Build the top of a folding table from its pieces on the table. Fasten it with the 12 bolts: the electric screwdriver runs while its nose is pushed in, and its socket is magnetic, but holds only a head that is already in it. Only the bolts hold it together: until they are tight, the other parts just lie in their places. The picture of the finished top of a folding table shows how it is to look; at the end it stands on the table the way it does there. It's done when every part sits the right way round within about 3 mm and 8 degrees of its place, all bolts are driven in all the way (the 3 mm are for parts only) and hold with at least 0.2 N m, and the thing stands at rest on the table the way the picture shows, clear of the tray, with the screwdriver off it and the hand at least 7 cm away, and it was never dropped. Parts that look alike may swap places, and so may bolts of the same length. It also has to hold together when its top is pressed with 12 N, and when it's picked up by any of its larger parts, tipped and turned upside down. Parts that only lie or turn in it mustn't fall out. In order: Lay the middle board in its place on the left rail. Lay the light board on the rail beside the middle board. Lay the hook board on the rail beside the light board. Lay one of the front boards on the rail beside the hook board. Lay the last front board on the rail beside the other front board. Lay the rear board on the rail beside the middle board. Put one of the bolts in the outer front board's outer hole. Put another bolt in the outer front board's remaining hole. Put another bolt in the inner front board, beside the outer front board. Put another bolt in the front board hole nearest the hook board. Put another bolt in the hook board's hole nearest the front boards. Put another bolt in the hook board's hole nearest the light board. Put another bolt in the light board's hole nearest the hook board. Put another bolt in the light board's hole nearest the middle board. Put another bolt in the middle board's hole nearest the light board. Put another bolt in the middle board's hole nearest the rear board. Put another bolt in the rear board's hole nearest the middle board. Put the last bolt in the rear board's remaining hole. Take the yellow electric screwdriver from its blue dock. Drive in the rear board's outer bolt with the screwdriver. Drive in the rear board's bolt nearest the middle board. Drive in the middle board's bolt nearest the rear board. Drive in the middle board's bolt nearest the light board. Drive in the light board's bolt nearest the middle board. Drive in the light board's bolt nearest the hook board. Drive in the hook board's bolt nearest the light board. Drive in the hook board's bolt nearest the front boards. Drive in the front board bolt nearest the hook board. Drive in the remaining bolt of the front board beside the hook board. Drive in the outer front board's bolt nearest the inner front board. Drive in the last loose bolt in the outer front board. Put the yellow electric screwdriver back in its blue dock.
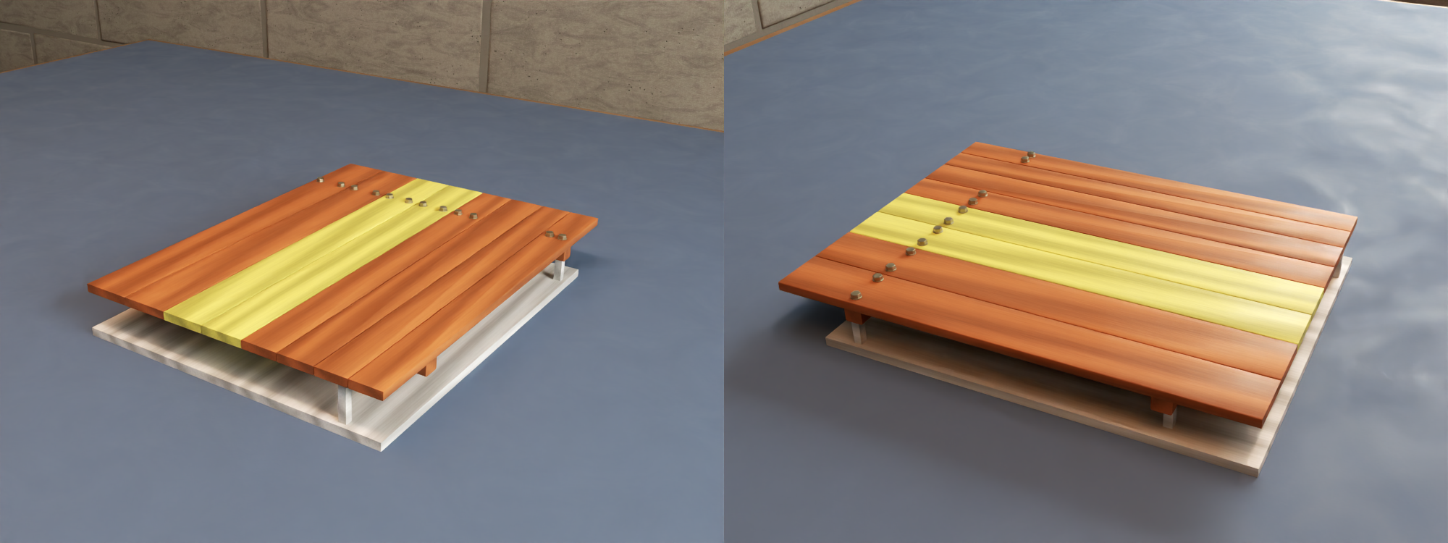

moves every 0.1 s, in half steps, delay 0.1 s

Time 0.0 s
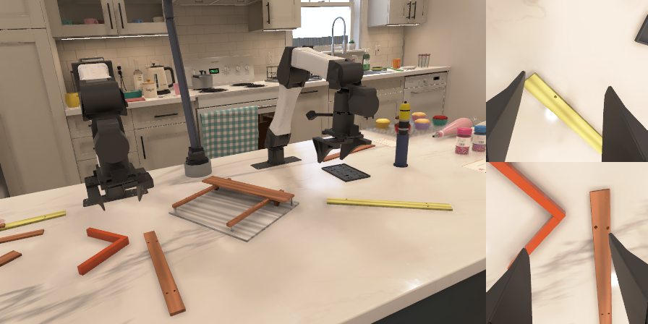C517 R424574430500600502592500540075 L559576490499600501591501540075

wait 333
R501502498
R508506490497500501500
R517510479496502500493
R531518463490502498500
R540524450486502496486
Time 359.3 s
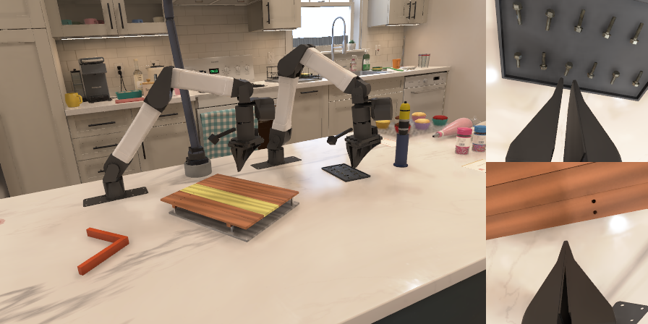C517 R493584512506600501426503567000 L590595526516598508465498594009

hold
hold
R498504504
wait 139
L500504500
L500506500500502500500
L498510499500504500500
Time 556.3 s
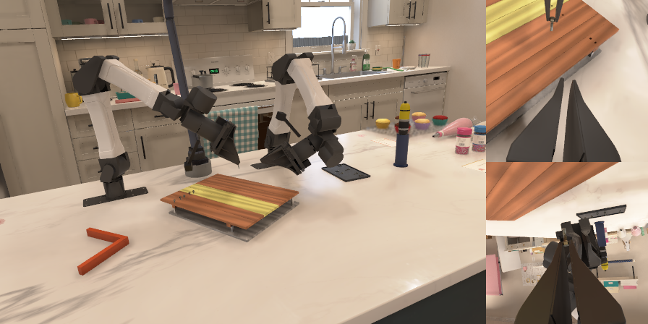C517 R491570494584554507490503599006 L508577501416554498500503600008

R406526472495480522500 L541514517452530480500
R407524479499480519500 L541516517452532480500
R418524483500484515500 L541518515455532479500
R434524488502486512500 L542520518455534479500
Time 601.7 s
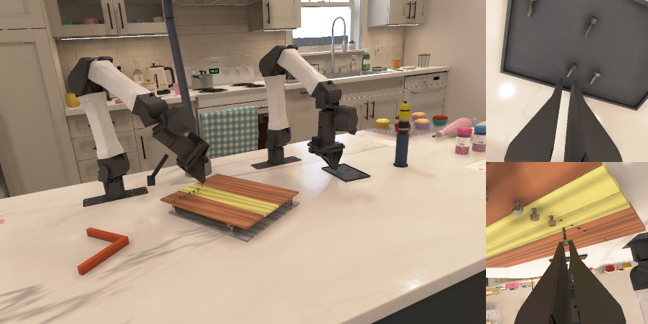C517 R466582488566570527461501592006 L573595528499600501547502412009

R500502496 L502514501500500500500
R501504498 L502516501
R500506500 L502514501
R498508499 L502512501
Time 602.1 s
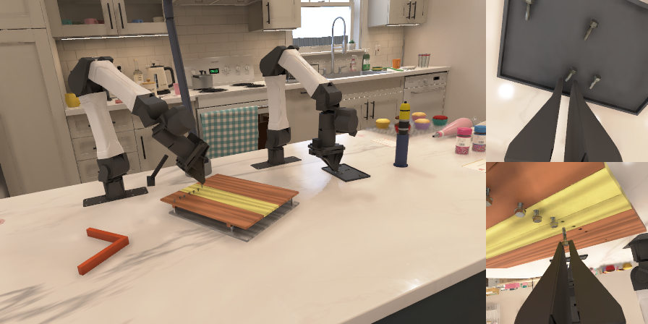C517 R466582488566570527461501592006 L574597528499600501547501412009

R498510499 L501508503
R498510499 L501506503500500500500
R498508499
R500508500
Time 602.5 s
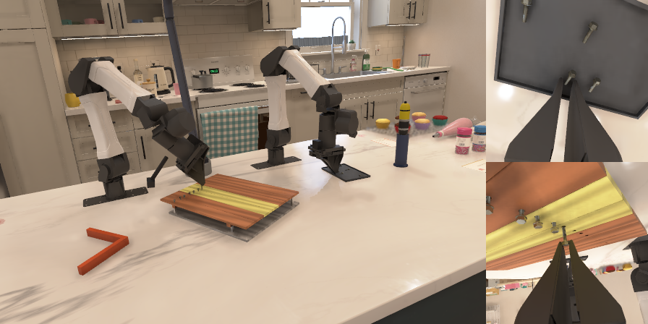C517 R466584488566570527461501592006 L574598527499600501547501412009

R500508500
R500508500
hold
R499504497
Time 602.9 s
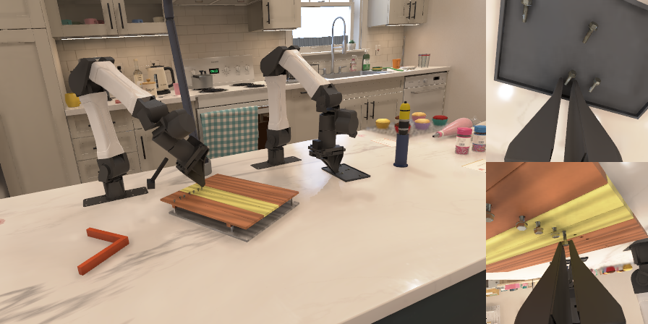C517 R465585488566570527461501592006 L574598527499600501547501412009

hold
hold
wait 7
L501506503500500500497
R500504500
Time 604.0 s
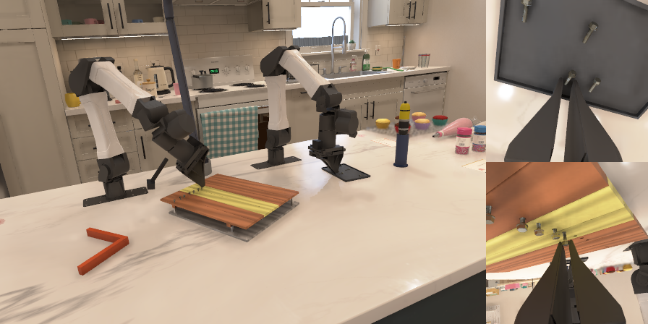C517 R465585488566570527461501592006 L574598528499600501547501412009

R501506503
L500508504500498500497
R500508500
R500508500 L500508504502500501500
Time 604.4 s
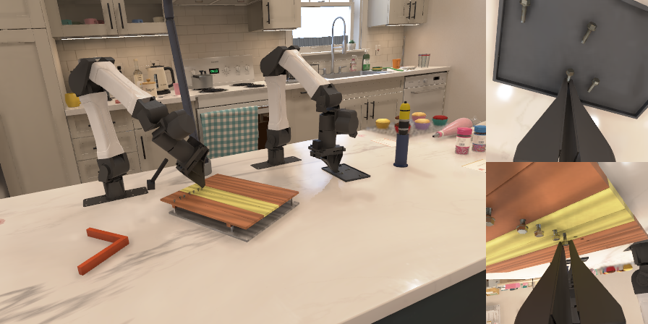C517 R466585488566570527461501592006 L574598527500600500547500412001

R500506500502500501514
R500504500500500500505
L500508504500500500507
R501502498500500500497
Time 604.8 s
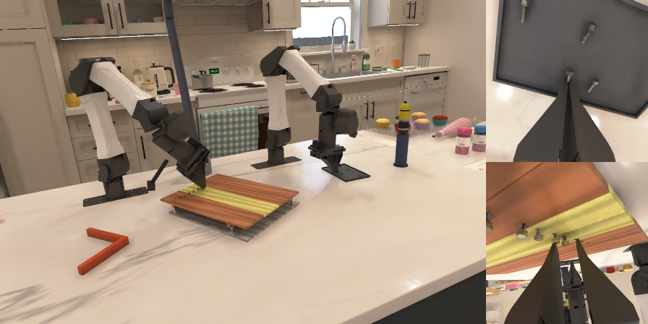C517 R465586488566570527461501592012 L574598527500600501547501412001

hold
R501502503500500500497
hold
hold
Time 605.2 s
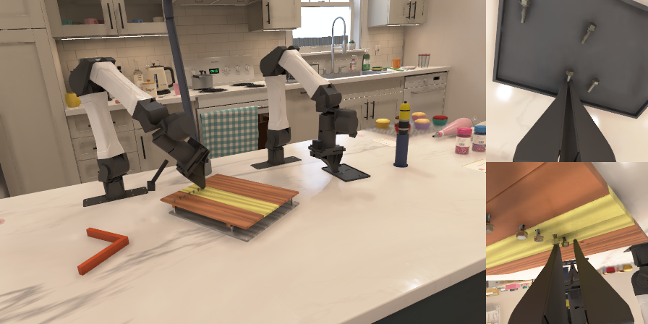C517 R466586488566570527461501592012 L574598527500600500547500412002

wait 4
R500500500500500500503
hold
R501502503500498500497
hold
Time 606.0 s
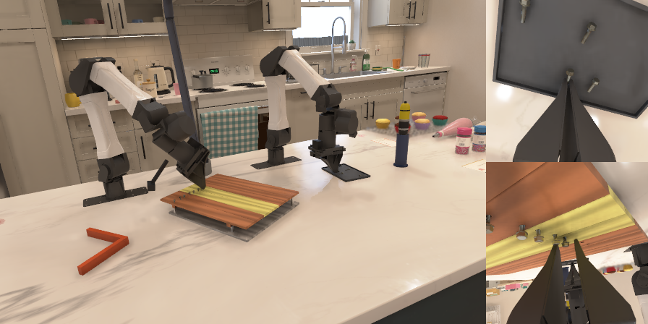C517 R465586488566570527461501592014 L574598527500600500547500412002

hold
R500500500
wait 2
R501500503500500500503
hold
R501500498500500500496
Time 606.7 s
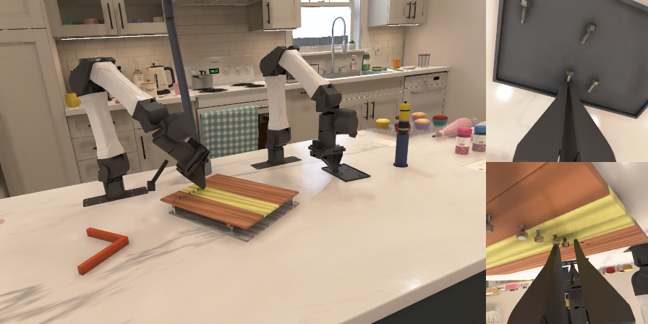C517 R466586488566570527461501592015 L574598527500600500547500412002

hold
R501500503
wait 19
L499504502
L500494500500500500500
L499482497498500499500
L496472494497496501500
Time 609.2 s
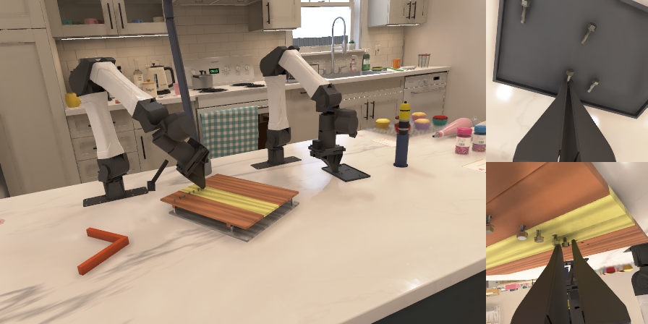C517 R466586488566570527461501592011 L574598527500600501547501411002

L489466489497488503500
L476472486499478508500
L460480486504468512500
L444486483506458518500
